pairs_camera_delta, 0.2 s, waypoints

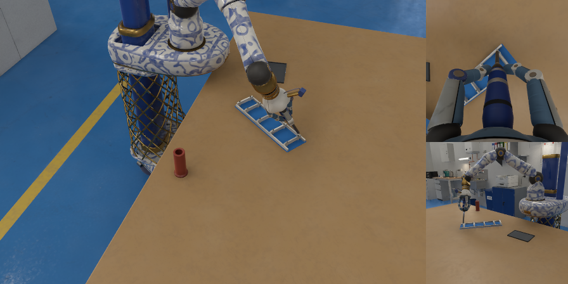R 255 -86 1391, 47 48 75, -50 84 -22, 21, tips 0 -20 145, 18 11 146, -13 8 146. Base. Camera 1056, -1 -71 -71

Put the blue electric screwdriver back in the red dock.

position x=-3 y=-1 z=-2 rotation rx=+0.0 ry=-0.2 rz=+0.2 grip=+1 thumb thumb_x=-1 thumb_y=+28 thumb_z=-17 index index_x=-37 index_y=-23 index_z=-32 middle middle_x=+34 middle_y=-18 middle_z=-29 | base forward=+0 left=+0 turn_left=+0.0
